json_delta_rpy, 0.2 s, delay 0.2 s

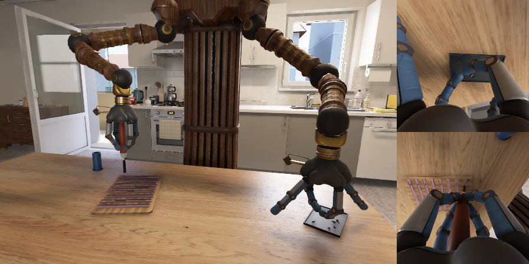R 527 -277 154, 5 -2 -100, -85 52 -6, 22, tips 0 -20 179, 21 1 179, 0 22 178, -21 1 178. L 679 468 34, 0 -1 -100, -94 -34 0, 5, tips 0 12 163, 145 0 158, 0 -13 163, -144 0 159. Base. Camera 1362 241 408, -96 -21 -20, -22 98 1

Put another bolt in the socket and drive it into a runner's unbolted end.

{"right": {"position": {"x": -0.7, "y": -0.8, "z": -4.0}, "grip": 0.04}, "left": {"position": {"x": 0.1, "y": -3.9, "z": -6.6}, "rotation": {"roll": -1.0, "pitch": -0.2, "yaw": 0.8}}}
